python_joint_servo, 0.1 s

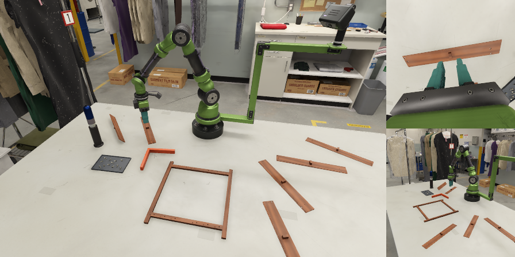R joints 54 19 -29 123 1 48 -48, 62 -331 67, 0 0 -100, 83 56 0, 30. Camera 987 174 691, -80 -21 -56, -24 97 -2
arm.servo_j([0.937, 0.327, -0.503, 2.154, 0.021, 0.832, -0.837])
arm.gripper.move(0.030)

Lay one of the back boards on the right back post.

arm.servo_j([0.941, 0.335, -0.500, 2.162, 0.034, 0.813, -0.837])
